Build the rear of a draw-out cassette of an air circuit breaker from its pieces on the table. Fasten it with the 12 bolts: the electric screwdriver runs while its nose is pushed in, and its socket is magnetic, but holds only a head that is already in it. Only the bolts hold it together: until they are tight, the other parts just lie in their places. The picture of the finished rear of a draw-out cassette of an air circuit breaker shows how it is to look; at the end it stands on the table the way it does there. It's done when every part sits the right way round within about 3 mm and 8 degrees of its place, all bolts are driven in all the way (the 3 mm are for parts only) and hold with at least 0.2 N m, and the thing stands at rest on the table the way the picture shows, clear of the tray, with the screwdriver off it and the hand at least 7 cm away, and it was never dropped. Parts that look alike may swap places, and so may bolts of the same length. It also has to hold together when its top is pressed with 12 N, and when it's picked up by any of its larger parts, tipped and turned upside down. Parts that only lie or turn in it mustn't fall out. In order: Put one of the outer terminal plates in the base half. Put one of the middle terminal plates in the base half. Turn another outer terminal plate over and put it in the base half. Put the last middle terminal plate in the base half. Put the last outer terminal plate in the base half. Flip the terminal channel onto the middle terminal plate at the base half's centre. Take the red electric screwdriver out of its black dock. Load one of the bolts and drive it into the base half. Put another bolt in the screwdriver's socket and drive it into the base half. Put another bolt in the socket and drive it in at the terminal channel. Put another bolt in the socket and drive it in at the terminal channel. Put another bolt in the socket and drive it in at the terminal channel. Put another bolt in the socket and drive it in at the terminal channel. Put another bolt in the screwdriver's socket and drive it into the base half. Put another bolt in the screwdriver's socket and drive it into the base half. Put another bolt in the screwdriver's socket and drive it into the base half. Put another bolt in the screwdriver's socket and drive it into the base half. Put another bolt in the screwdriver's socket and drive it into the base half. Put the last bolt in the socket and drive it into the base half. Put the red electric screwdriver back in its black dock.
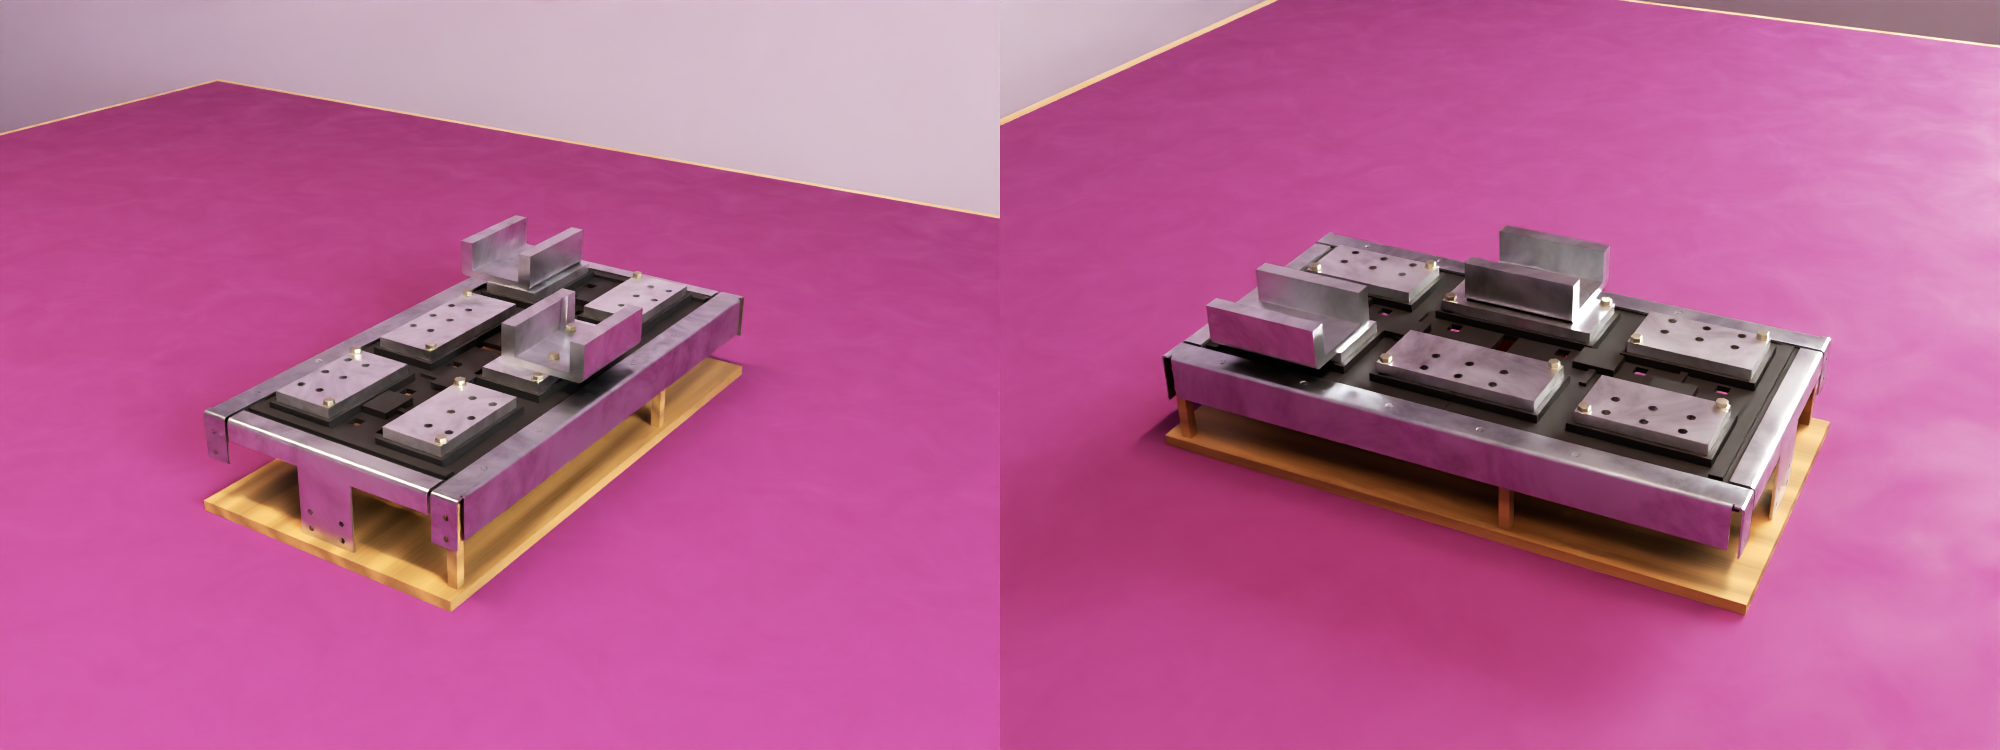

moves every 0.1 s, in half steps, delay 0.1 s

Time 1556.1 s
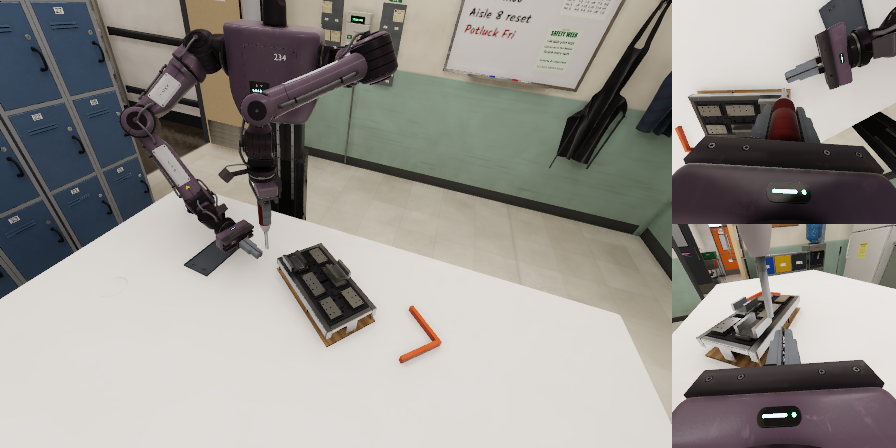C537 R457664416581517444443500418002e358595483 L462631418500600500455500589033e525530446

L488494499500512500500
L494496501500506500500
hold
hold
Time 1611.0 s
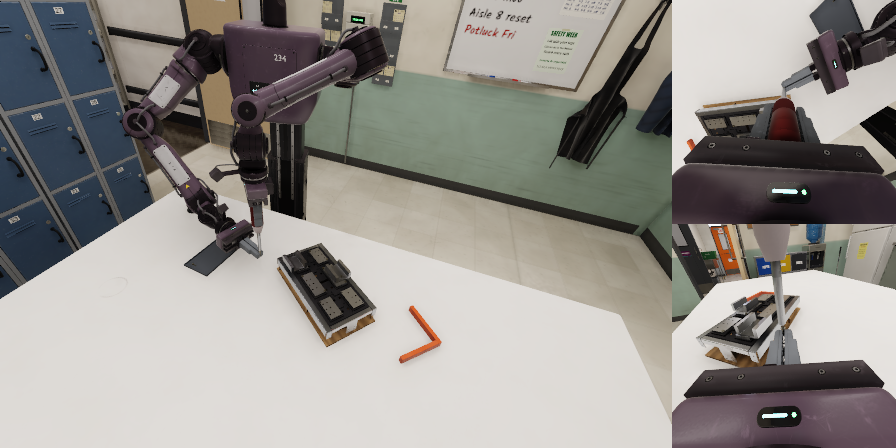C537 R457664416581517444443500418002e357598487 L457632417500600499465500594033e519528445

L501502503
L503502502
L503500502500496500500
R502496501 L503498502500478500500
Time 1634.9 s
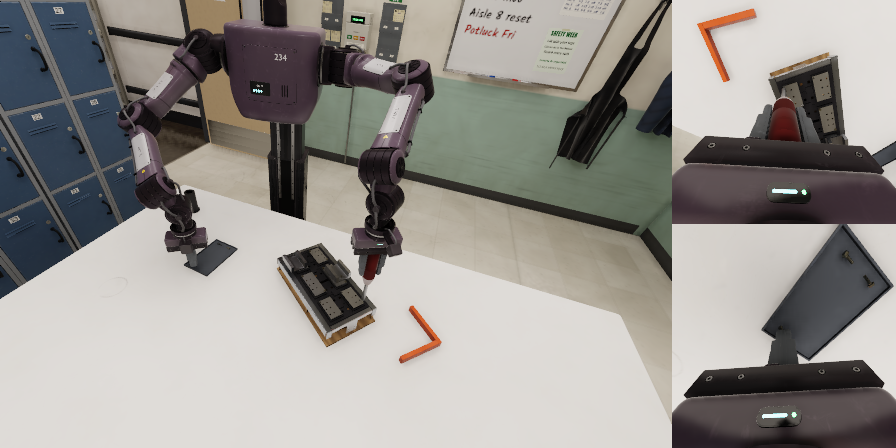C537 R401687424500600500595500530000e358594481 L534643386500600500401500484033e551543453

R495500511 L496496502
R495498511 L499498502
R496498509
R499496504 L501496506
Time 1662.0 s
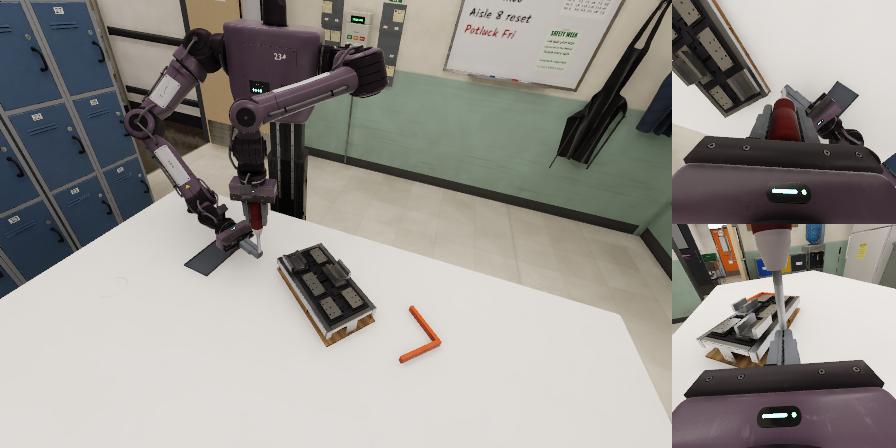C537 R457664416581516443443501418001e357599488 L457633416500600500400500494033e521537443

L501496503500428500500e497504498
L501496503500428500500e491498499
L502498504500432500500
L502496504500438500500e496502499
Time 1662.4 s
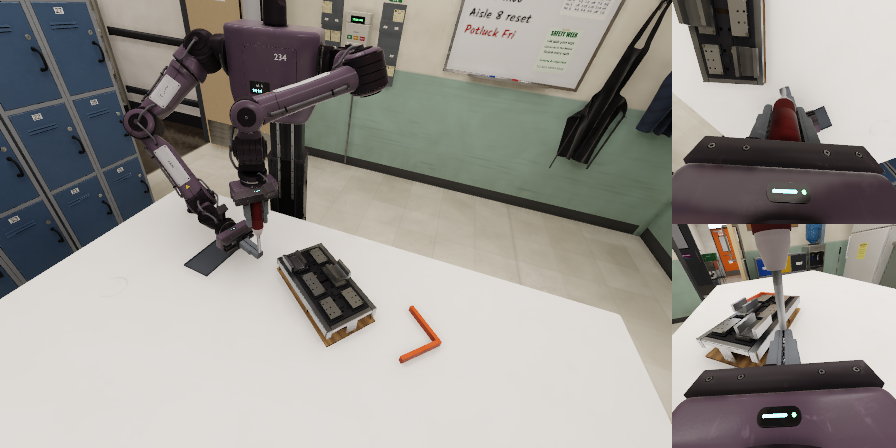C537 R457664416581516444443501418002e357599487 L457634417500600500418500443033e521537443

L501496503500446500500e490492500
L501498503500456500500
L501498503500474500500
L502498504500490500500
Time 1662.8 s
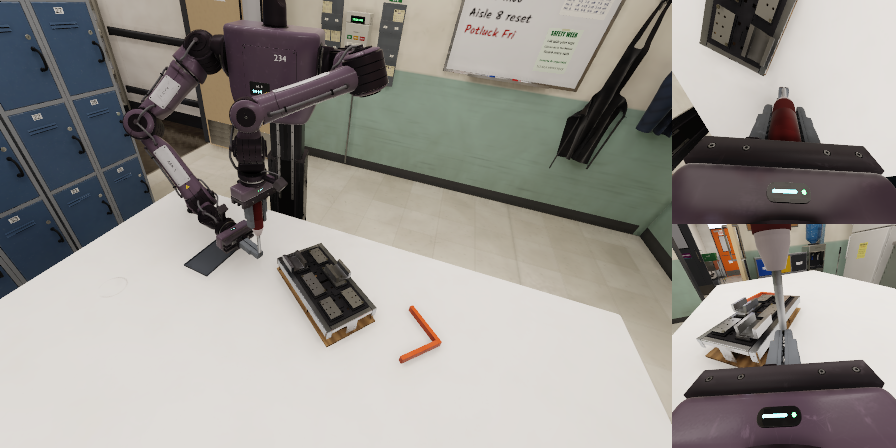C537 R457664416581516444443501418002e357599487 L457634417500600500445500416033e520537443

L502498504500496500500
hold
hold
hold
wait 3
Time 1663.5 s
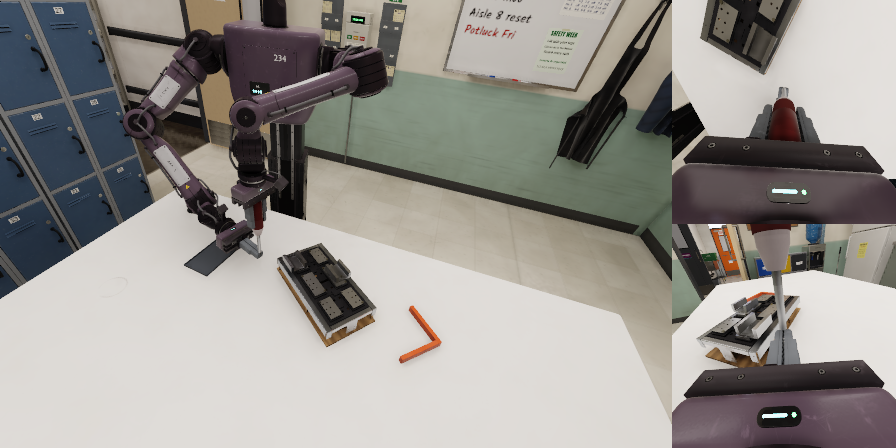C537 R457664416581516444443501418001e357599487 L457634417500600500447500415033e521537443

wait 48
R502498501499500502514
R502498501499500502508
R502498501500500500500
hold
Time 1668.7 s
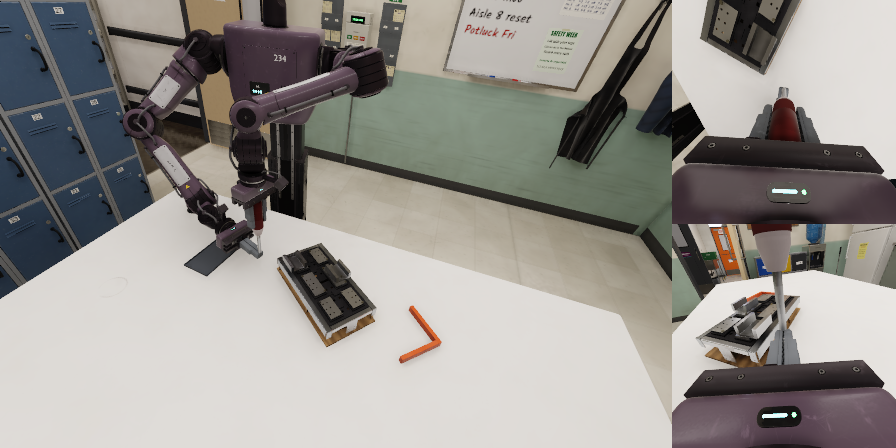C537 R457664416581516444443500418001e357599487 L457634417500600500447500415033e521537443

hold
hold
hold
R492498509
R479494517
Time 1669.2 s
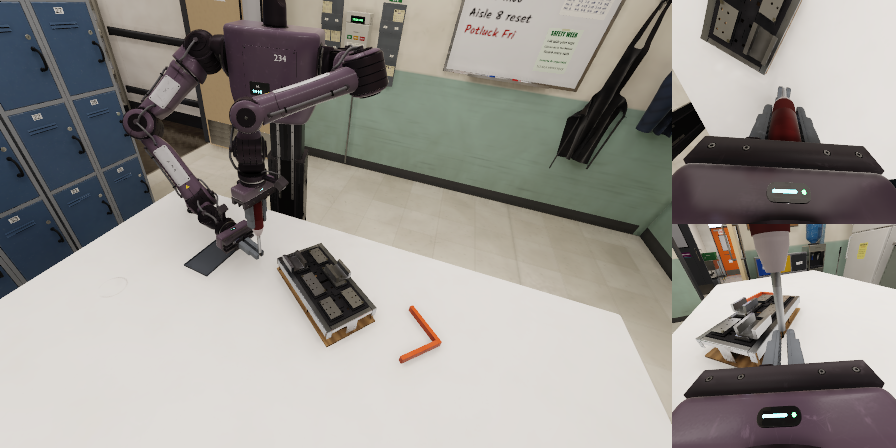C537 R457664416581516444443500418008e357599487 L457634417500600500447500415033e521537443

R468498526508500506500 L507490500500502500500
R461506536521502512500 L517482497500506500500
R458516539537506520500 L536482490500512500500
R461524539548510528500 L557488483500520500500e535484509
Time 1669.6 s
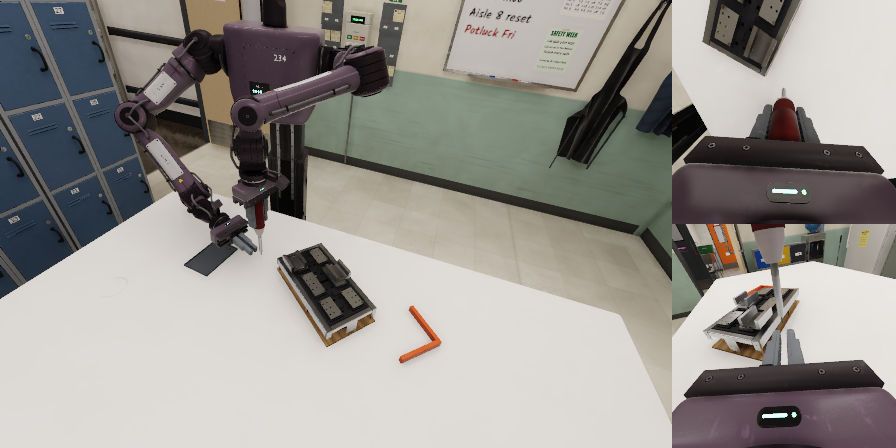C537 R450664421580524444442504419008e350594490 L459632416500600500446501416033e522536444

R463528540555512533500 L575496476499528502500
R462532544556516536500 L587502472499532502500
R458532547554520537500 L592504471498534499500
R456530547553522539500 L591502470498536499500e540488515
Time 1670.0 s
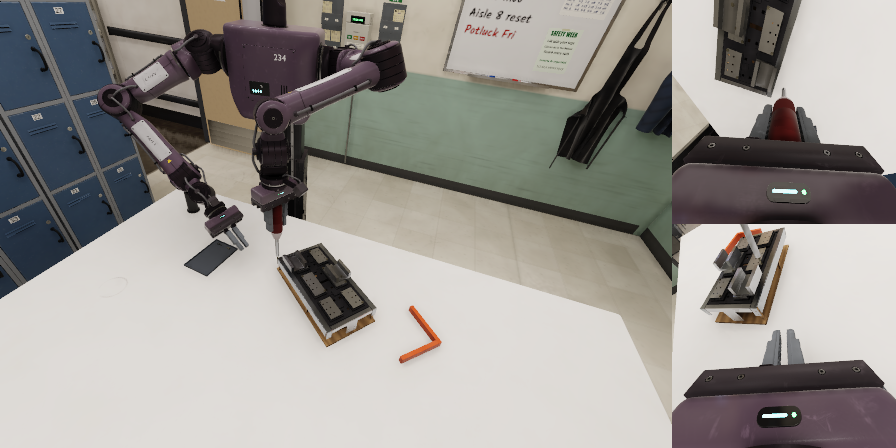C537 R441671431564562455431520430008e342583491 L474632411500600500430500429033e533534447

R454528546551524539500 L588502471500536500500
R454528546549526541500 L590502472500534500500
R456524543544526542500 L592502471498534499500
R460518538538526540500 L591500470498536499500e533512515
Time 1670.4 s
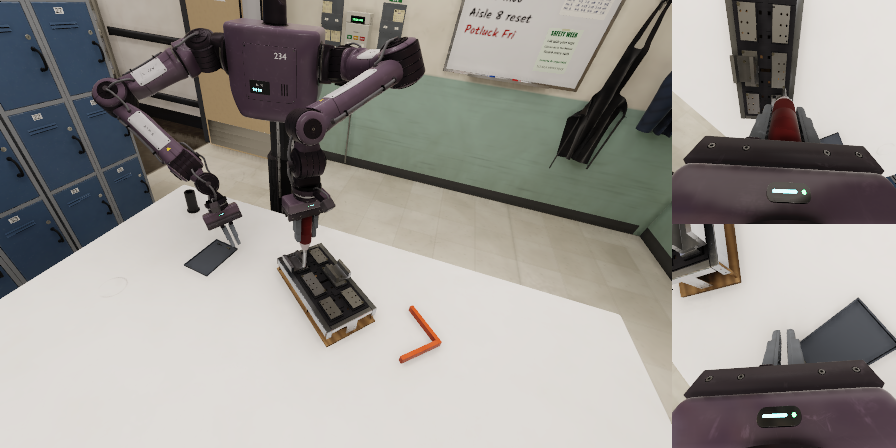C537 R431677441534591476414520453008e344579484 L494633403500600500413500450033e543532451

R465514534530522535500 L585502471500534500500
R474510528524518529500 L582504476500532500500e523522509
R481508521517514521500 L565508479498526499500
R487506515511508515500 L545518487498518499500
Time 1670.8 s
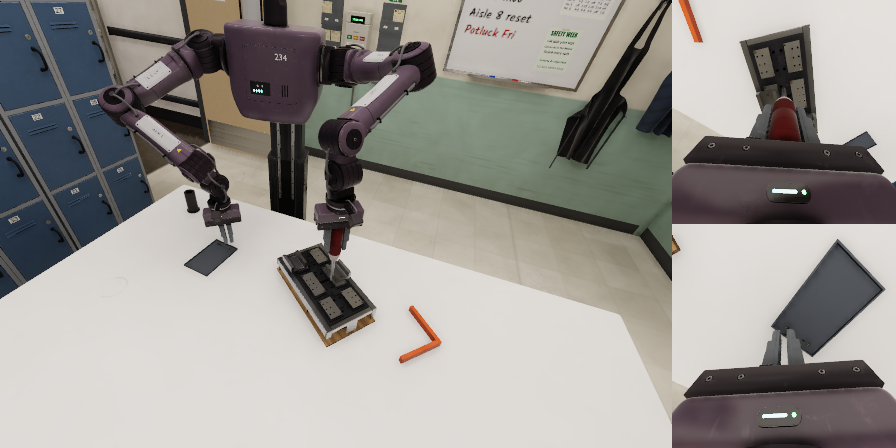C537 R423680447509599493405507470008e353581476 L511634397500600500404500472033e551535455

R490502510506504509500 L522520493498510499500e497524493
R497500505 L507516500
L499510504
L498502503500500500500
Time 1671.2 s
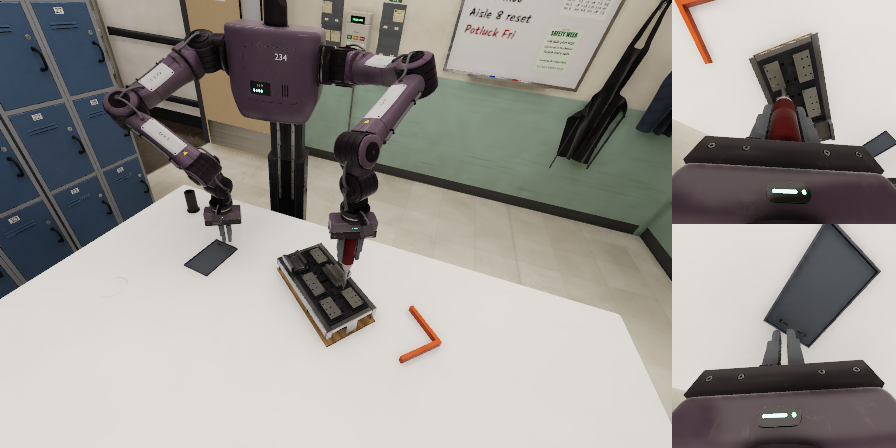C537 R421681450499600500403499476008e357582473 L520639394500600499401500483033e552539455

hold
hold
hold
hold
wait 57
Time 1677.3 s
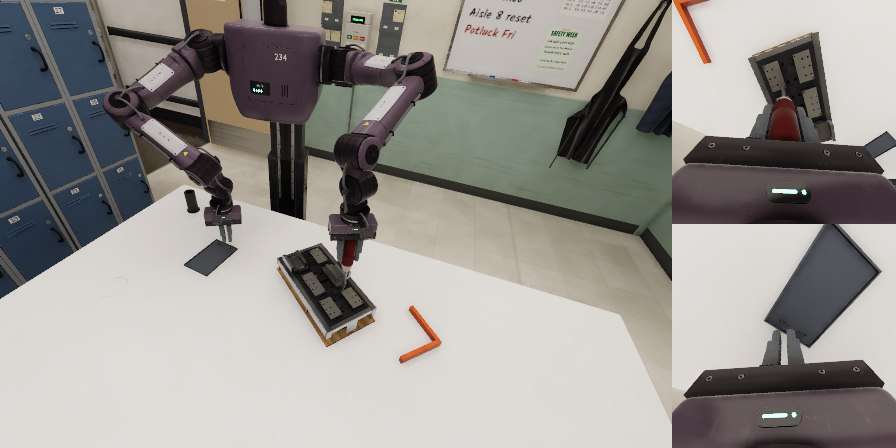C537 R421681450499600500403499476008e357582473 L520640394500600499401500483033e552539455

hold
hold
hold
hold
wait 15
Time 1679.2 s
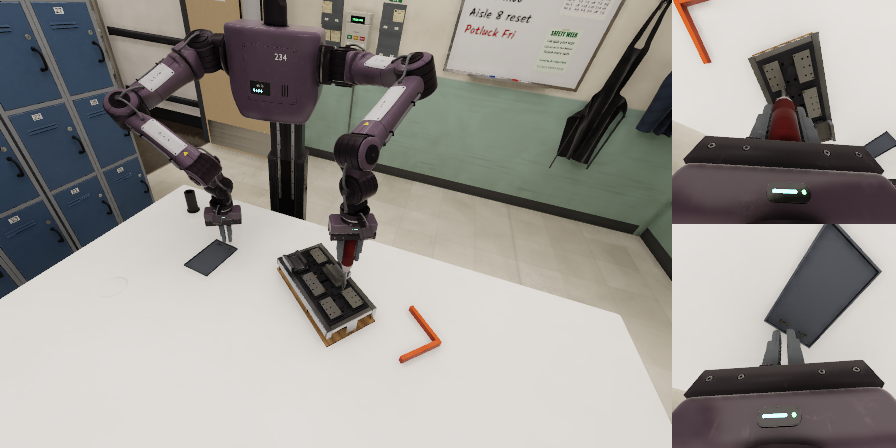C537 R421681450499600500403499476008e357582473 L520640394500600499401500483033e552539455

hold
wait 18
R498502503500500500492
R498510503 L496498502
R497520505500502500500 L494502501
